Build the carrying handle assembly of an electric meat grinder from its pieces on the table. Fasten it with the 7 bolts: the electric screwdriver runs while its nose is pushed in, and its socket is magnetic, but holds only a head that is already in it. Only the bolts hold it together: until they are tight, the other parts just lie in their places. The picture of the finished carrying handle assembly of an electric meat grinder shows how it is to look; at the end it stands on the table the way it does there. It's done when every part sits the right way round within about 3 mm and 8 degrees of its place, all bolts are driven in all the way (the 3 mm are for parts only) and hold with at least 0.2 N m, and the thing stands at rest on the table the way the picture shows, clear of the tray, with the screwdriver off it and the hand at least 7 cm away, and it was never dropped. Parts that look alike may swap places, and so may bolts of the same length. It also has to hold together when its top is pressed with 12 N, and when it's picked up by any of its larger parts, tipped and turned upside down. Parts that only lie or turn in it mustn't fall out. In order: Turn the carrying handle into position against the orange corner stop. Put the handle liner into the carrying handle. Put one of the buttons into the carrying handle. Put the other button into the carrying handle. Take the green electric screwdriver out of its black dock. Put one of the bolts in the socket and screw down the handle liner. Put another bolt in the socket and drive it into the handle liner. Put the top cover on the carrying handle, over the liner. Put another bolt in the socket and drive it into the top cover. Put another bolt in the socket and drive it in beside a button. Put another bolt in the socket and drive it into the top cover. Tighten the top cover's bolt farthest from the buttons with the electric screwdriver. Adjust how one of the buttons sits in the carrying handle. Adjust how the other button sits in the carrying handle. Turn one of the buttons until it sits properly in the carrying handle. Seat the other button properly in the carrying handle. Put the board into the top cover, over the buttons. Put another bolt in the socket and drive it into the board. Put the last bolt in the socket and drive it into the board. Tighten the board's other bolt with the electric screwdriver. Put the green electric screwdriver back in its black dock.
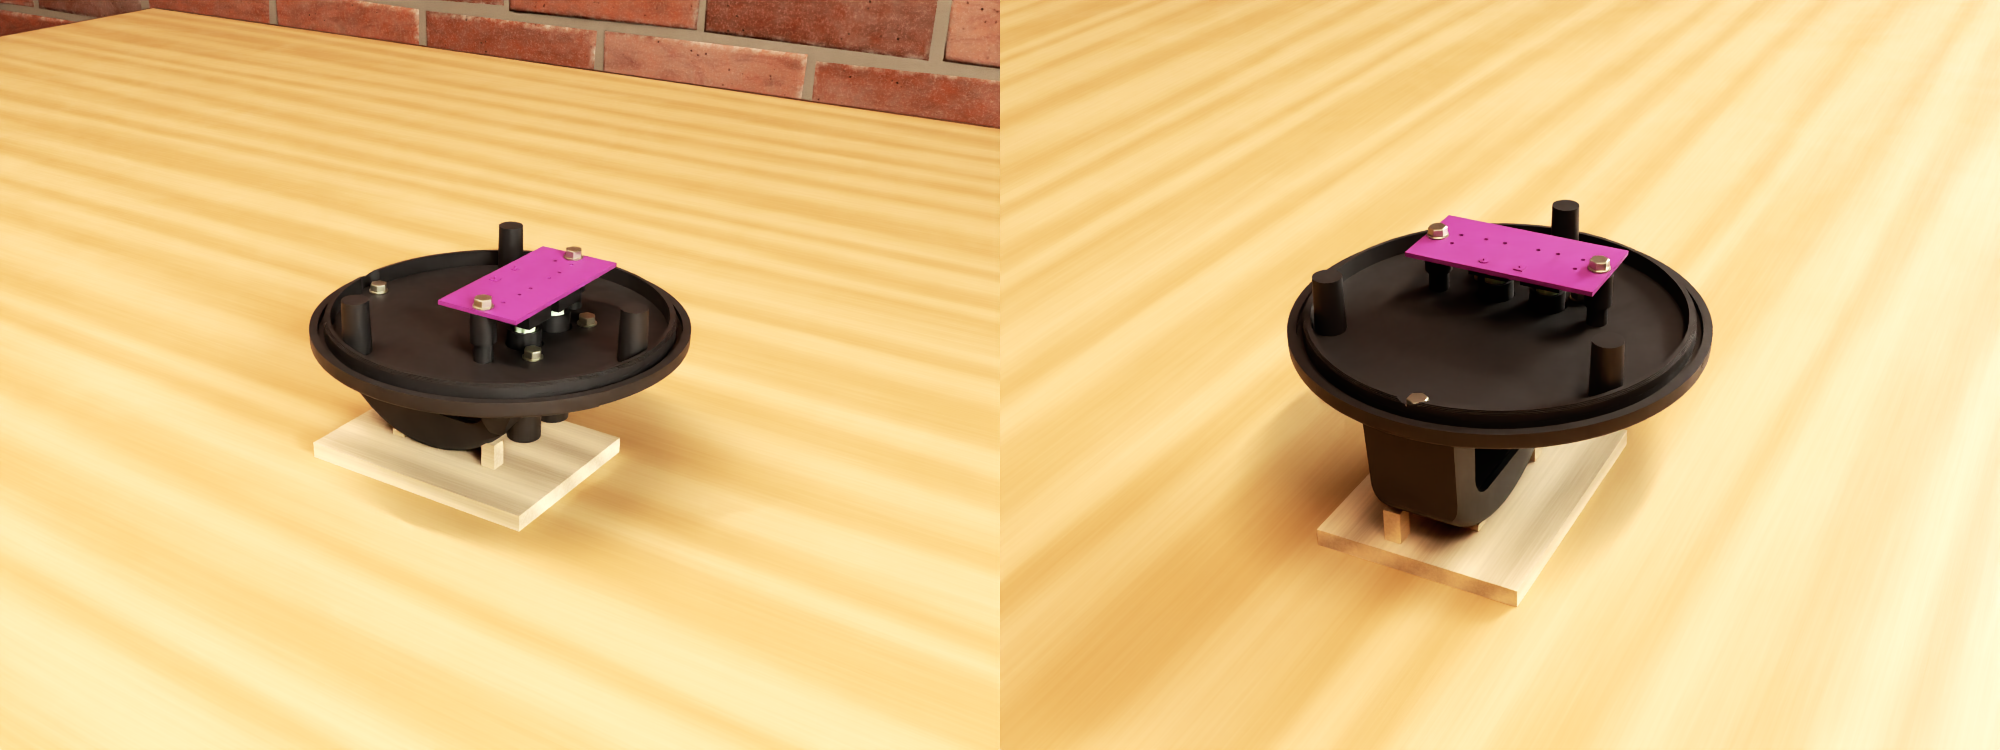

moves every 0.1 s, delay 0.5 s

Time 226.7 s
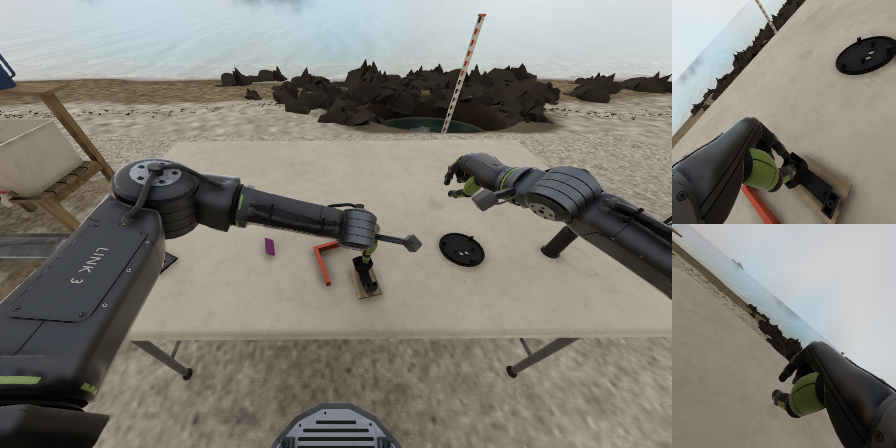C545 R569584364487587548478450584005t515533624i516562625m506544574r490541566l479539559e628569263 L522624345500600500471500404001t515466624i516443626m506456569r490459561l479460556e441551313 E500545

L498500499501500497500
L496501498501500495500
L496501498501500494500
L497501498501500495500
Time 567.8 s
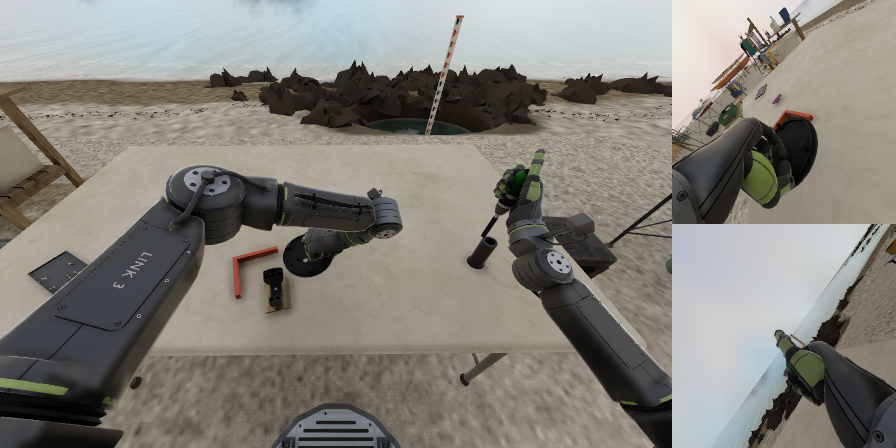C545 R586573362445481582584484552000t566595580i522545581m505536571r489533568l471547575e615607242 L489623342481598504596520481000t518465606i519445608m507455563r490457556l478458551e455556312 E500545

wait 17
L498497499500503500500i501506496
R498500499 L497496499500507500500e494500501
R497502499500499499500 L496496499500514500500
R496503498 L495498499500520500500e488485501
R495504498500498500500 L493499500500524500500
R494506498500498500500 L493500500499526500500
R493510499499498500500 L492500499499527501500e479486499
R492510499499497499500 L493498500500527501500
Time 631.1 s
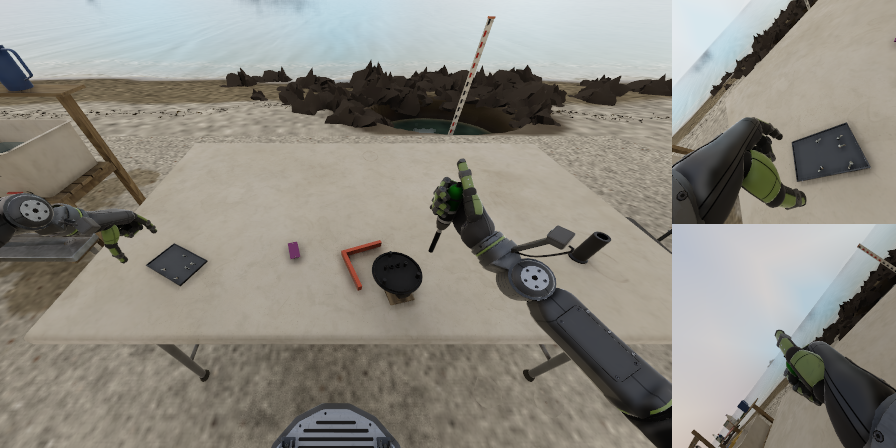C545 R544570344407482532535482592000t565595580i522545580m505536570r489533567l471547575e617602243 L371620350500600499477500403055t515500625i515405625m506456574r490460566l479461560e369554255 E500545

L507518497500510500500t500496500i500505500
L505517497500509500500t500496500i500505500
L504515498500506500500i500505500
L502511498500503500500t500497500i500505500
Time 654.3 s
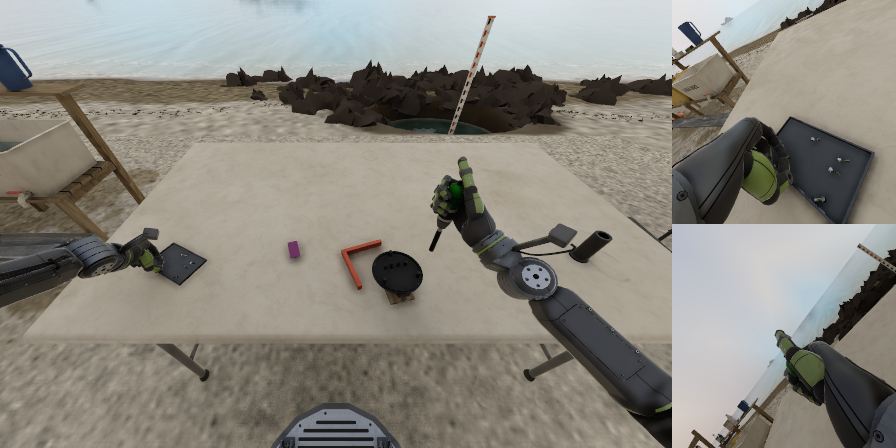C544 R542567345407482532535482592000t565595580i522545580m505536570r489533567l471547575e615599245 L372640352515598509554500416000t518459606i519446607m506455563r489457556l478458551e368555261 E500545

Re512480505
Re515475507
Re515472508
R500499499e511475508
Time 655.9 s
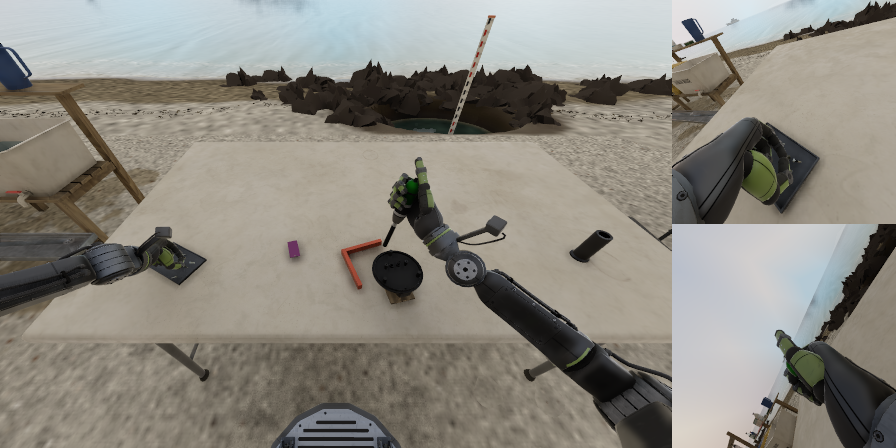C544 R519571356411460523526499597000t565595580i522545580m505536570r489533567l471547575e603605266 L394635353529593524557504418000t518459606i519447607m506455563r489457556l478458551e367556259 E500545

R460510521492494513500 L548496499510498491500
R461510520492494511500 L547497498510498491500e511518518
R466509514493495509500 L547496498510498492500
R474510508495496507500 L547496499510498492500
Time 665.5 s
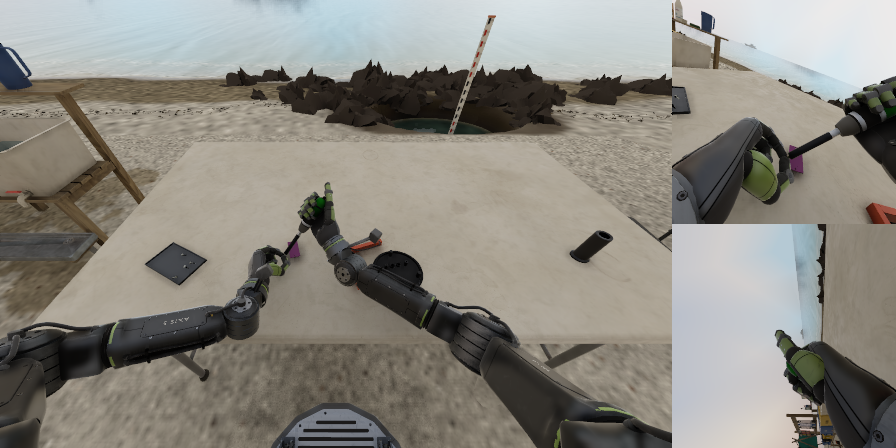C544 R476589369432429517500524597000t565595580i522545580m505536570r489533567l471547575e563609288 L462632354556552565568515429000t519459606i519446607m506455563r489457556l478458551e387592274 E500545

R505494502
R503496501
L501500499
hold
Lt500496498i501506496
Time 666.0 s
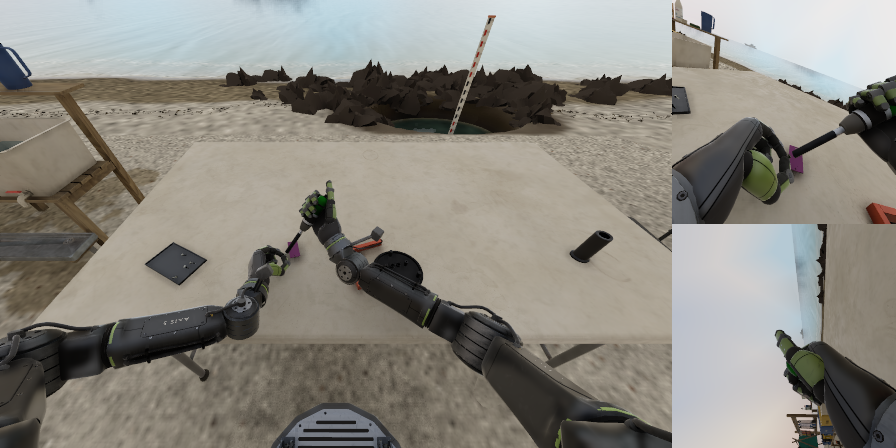C544 R478588370432429517500524597000t565595580i522545580m505536570r489533567l471547575e565609289 L462632354556552565568515429000t519459606i519446607m506455563r489457556l478458551e387592274 E500545

hold
hold
hold
hold
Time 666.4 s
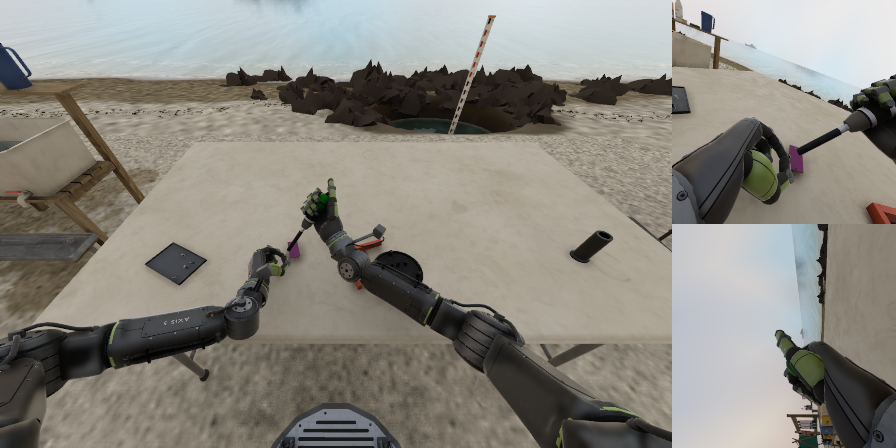C544 R478587371432429517500524597000t565595580i522545580m505536570r489533567l471547575e565609289 L462632354556552565568515429000t519459606i519446607m506455563r489457556l478458551e387592274 E500545

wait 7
Lt499496498
hold
hold
hold
hold
hold
R501499499
R501500499
R500501499
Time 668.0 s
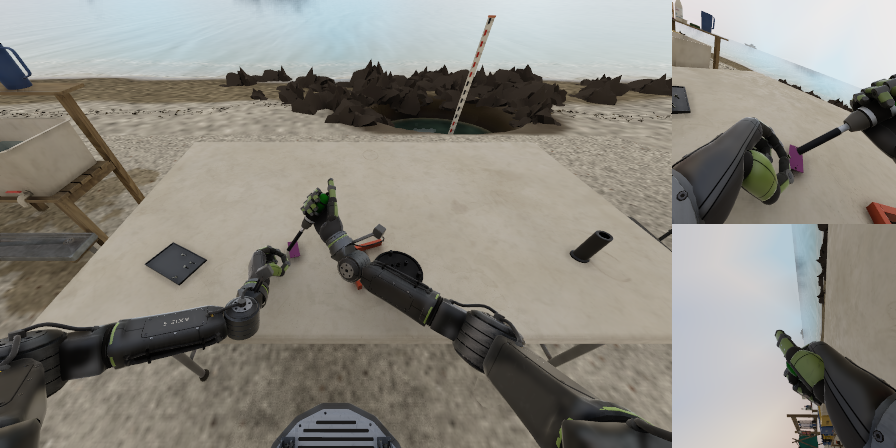C544 R478587371432429517500524597000t565595580i522545580m505536570r489533567l471547575e565609289 L462632354556552565568515429000t519459606i519446607m506455563r489457556l478458551e387592274 E500545

R498502498
R497502498
R498502498 L500498499
R499502499
R499501498
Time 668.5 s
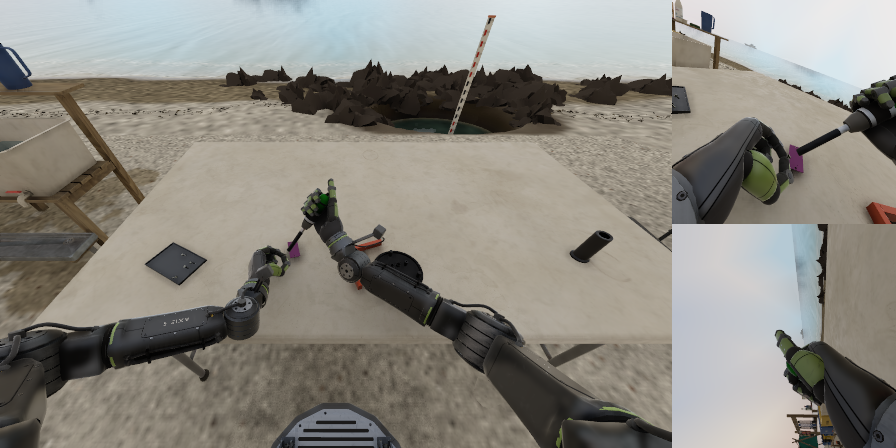C544 R478588371432429517500524597000t565595580i522545580m505536570r489533567l471547575e565609289 L462632354556552565568515429000t519459606i519446607m506455563r489457556l478458551e387592274 E500545

R499499498
R499499498
R500499497
R502500496
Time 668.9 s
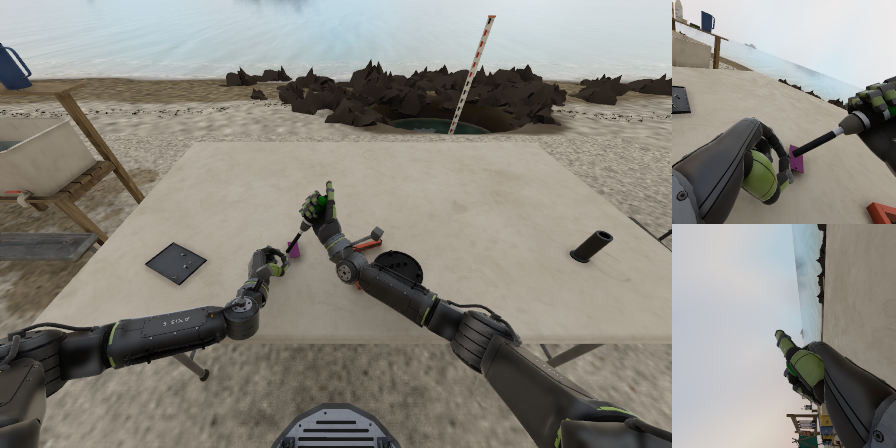C544 R477589370432429517500524597000t565595580i522545580m505536570r489533567l471547575e564609289 L462632354556552565568515429000t519459606i519446607m506455563r489457556l478458551e387592274 E500545

R502499497
R500498499
R499498499
R501499497
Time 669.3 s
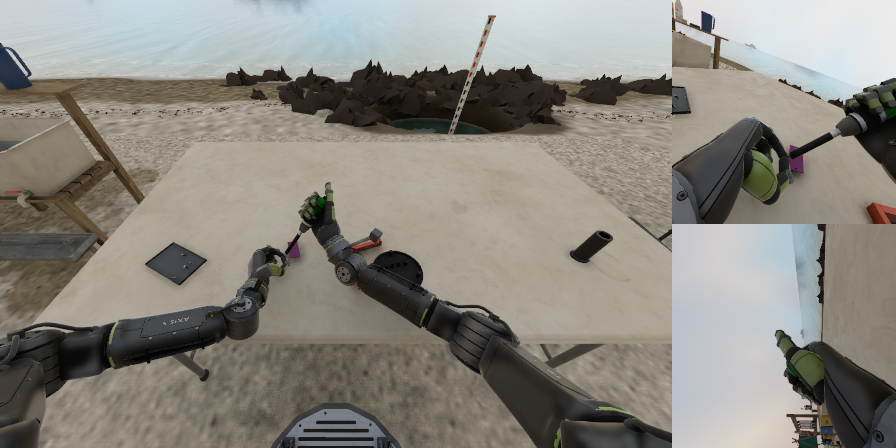C544 R477590370432429517500524597000t565595580i522545580m505536570r489533567l471547575e563609289 L462632354556552565568515429000t519459606i519446607m506455563r489457556l478458551e387592274 E500545

hold
R500498499
R499498500
R500498499
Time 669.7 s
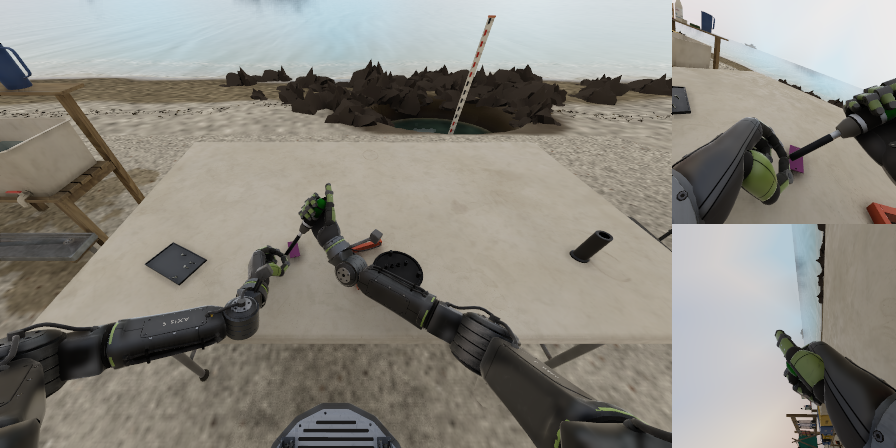C544 R477590370432429517500524597000t565595580i522545580m505536570r489533567l471547575e563609289 L462632354556552565568515429000t518459606i519446607m506455563r489457556l478458551e387592274 E500545

R501499498
R500498499
R499498499
R500498497
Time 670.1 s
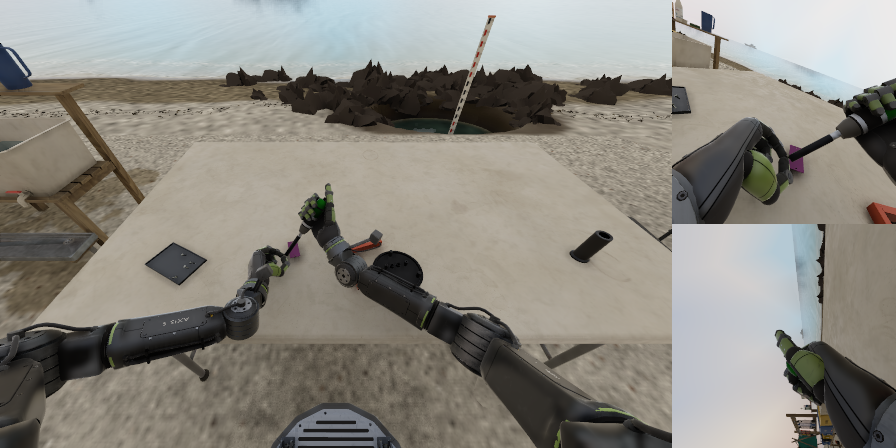C544 R476590369432429517500524597000t565595580i522545580m505536570r489533567l471547575e563610288 L462632354556552565568515429000t518459606i519446607m506455563r489457556l478458551e387592274 E500545

hold
R500498499
hold
R501498498
R502499496
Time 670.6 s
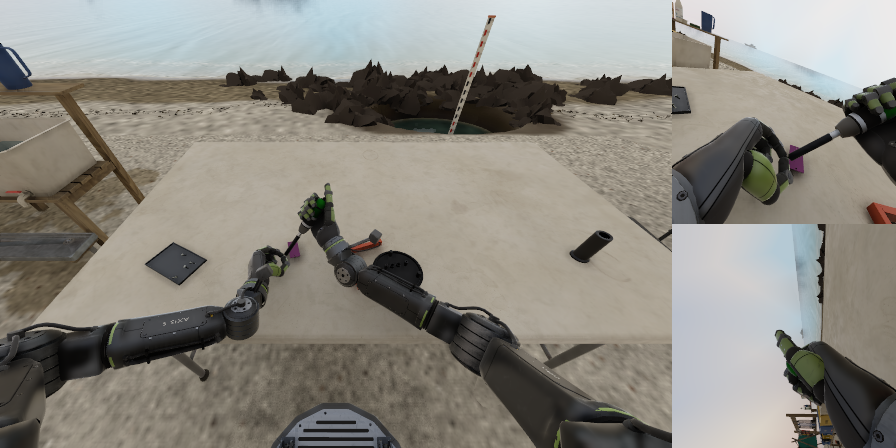C544 R476590369431429517500524597000t565595580i522545580m505536570r489533567l471547575e563610288 L462632354556552565568515429000t518459606i519446607m506455563r489457556l478458551e387592274 E500545

R500499497
R498500498499500501500
R498500498
R498501497 L502498500
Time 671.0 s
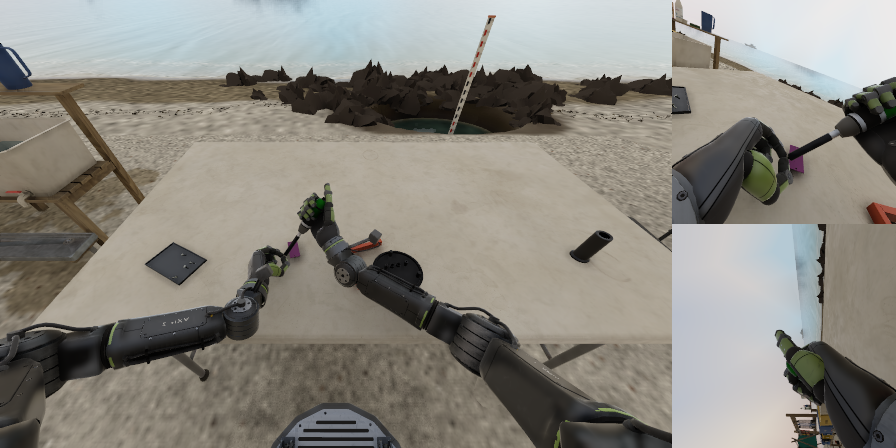C544 R476590369431429517500524597000t565595580i522545580m505536570r489533567l471547575e563610288 L462632354556552565568515429000t518459606i519446607m506455563r489457556l478458551e387592274 E500545

R498501497
R497502497
R497502497
R497502496
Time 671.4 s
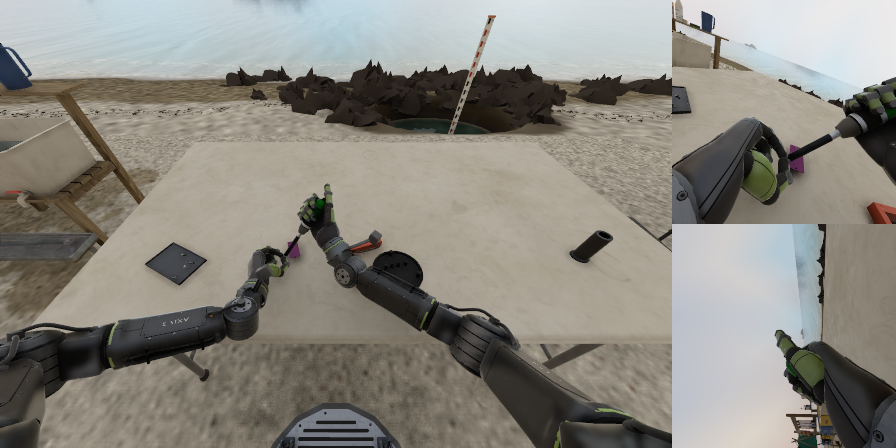C544 R476590368432429517500524597000t565595580i522545580m505536570r489533567l471547575e563610288 L462633354556552565568515429000t517459605i519446607m506455563r489457556l478458551e387592274 E500545

R497502496
R497502496
R497503497
hold
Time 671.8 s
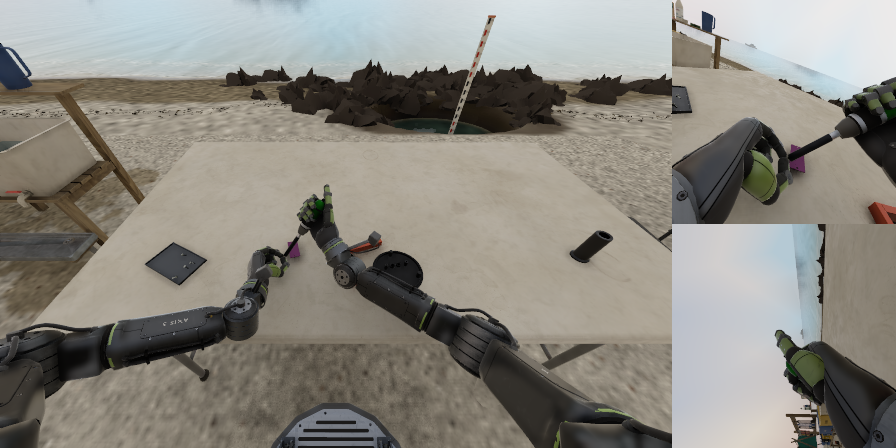C544 R475591368431429517500523597000t565595580i522545580m505536570r489533567l471547575e563610288 L462633354556552565569515429000t517459605i519446607m506455563r489457556l478458551e387592274 E500545

hold
R500501497
R502500499e501499502 Lt503497500
R503499501
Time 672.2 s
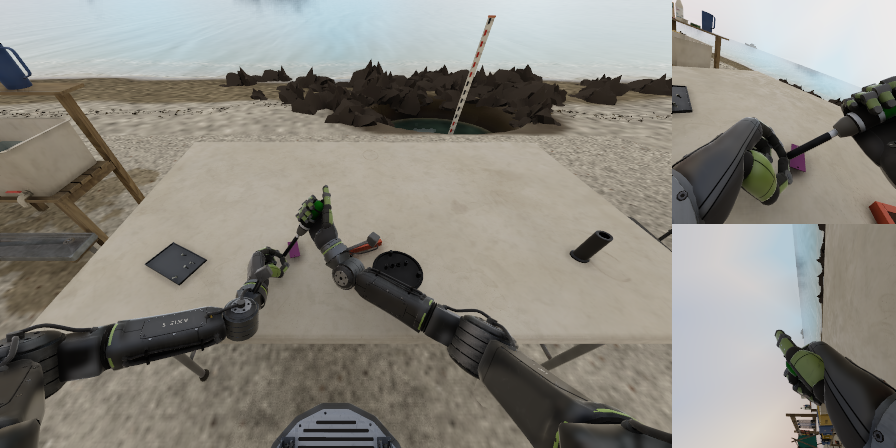C544 R475591368431429517500523597000t565595580i522545580m505536570r489533567l471547575e562610288 L462633354556552564568515429000t517459605i519446607m506455563r489457556l478458551e387592274 E500545

R503499501 Lt504499501i501504498m500500501r500500501l501501501
R503499501 Lm500501502r500501502l501501502
R503498501 Li501504497m500501503
R503497501 Lt503498499i501505496
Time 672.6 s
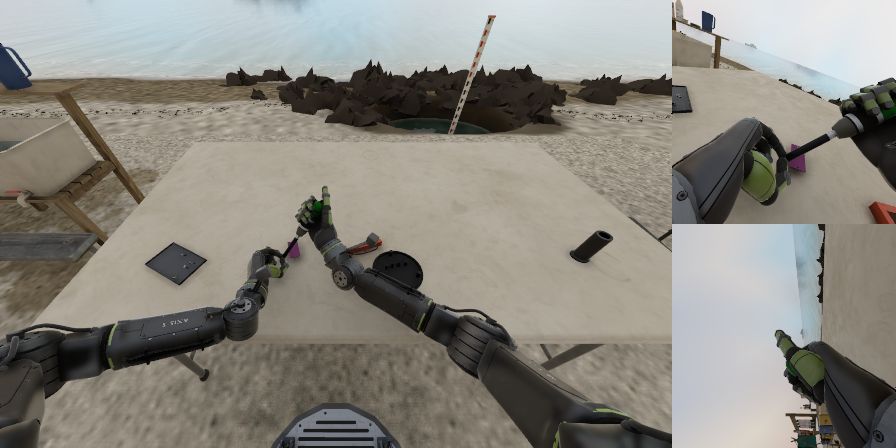C544 R475591368431429517500524597000t565595580i522545580m505536570r489533567l471547575e563610288 L462633354556552565568515429000t515459605i519446607m506455563r489457556l478458551e387592274 E500545

R503496501 Lt503497499m500499500
Lt503496498i501506495m500499499r500499499l500500499
Lm500499498
Lm500500498r500499498
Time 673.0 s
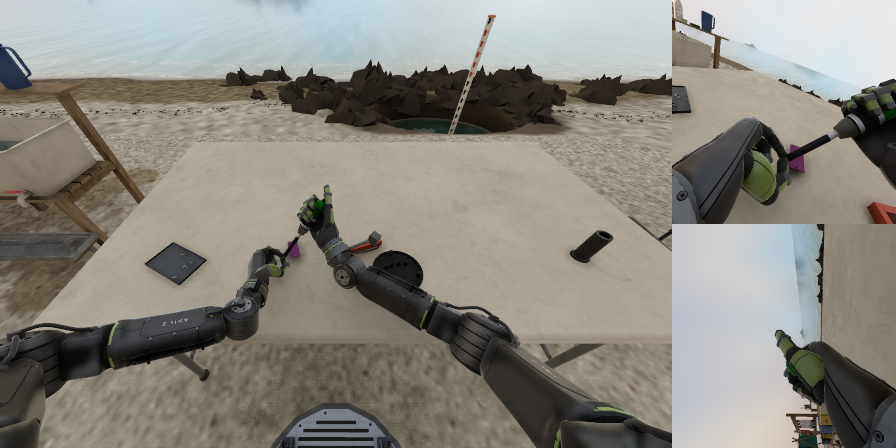C544 R476591369432429517500524597000t565595580i522545580m505536570r489533567l471547575e563609289 L462632354556552565568515429000t516459606i519446608m506456564r490458557l478459552e387592274 E500545

Lt501495499l500499499
R501498499
hold
hold
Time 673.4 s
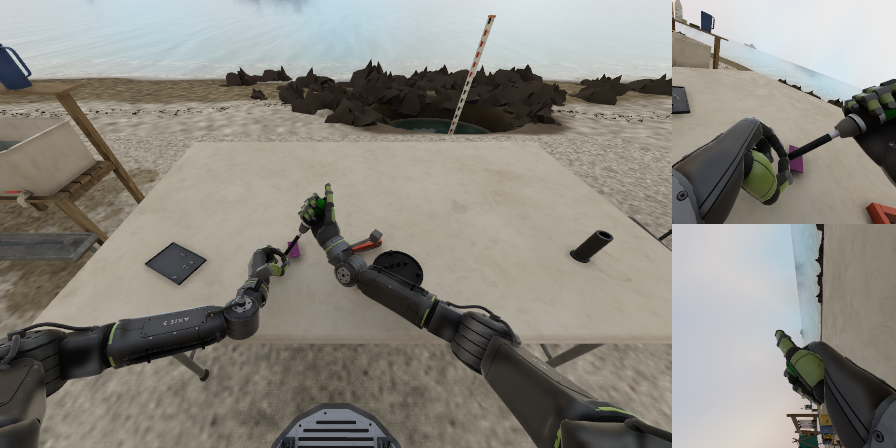C544 R477590369432429518500524597000t565595580i522545580m505536570r489533567l471547575e564609289 L462632354556552565568515429000t518459606i519447607m506455565r490458558l478459552e387592274 E500545

R501497499 Lt501496498
hold
hold
hold
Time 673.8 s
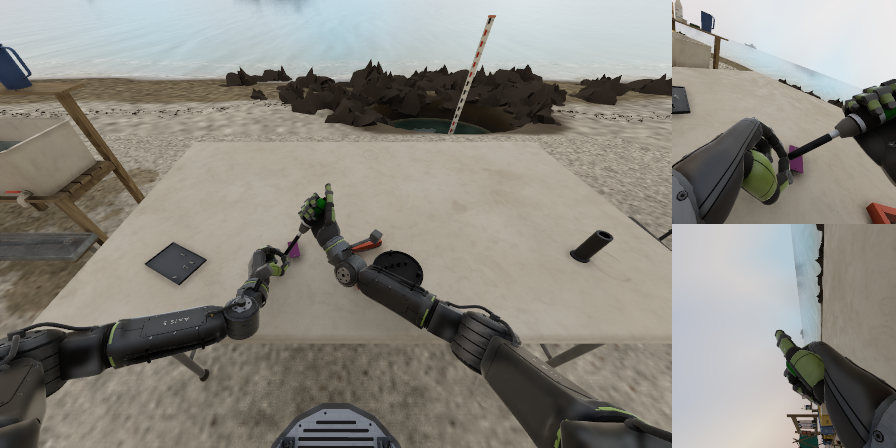C544 R477590369432429518500524597000t565595580i522545580m505536570r489533567l471547575e564609289 L462632354556552565568515429000t518459606i519446607m507455563r490457556l478458551e387592274 E500545

hold
hold
hold
R502497499
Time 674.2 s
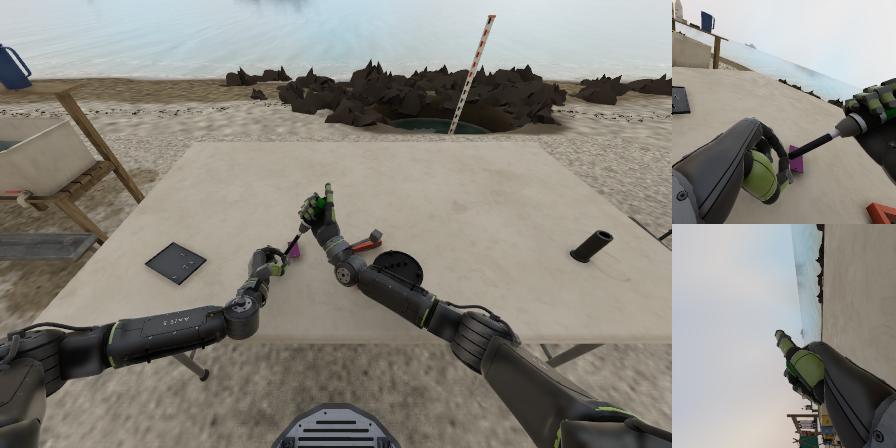C544 R477590369432429518500524597000t565595580i522545580m505536570r489533567l471547575e564609289 L462632354556552565568515429000t518459606i519446607m507455563r490457556l478458551e387592274 E500545

hold
R502497500
hold
hold
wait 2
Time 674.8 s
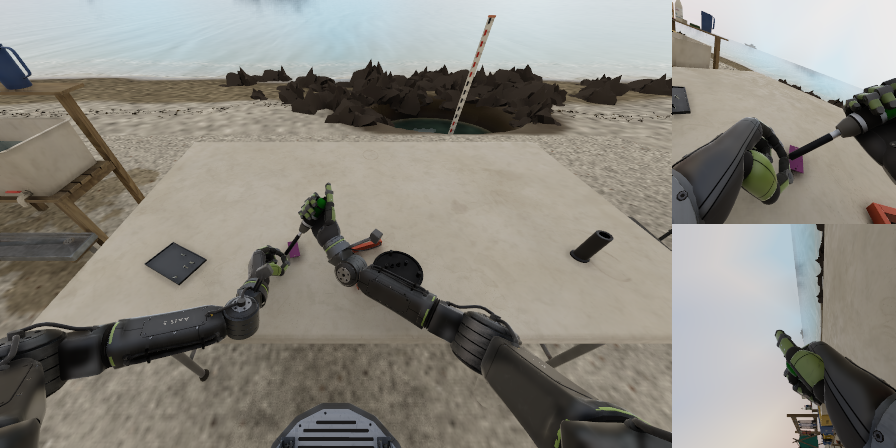C544 R477589369432429518500524597000t565595580i522545580m505536570r489533567l471547575e564609289 L462632354556552565568515429000t518459606i519446607m507455563r490457556l478458551e387592274 E500545

hold
R502496500
R504494501
R505493501
R504494501501500500500
R502495500
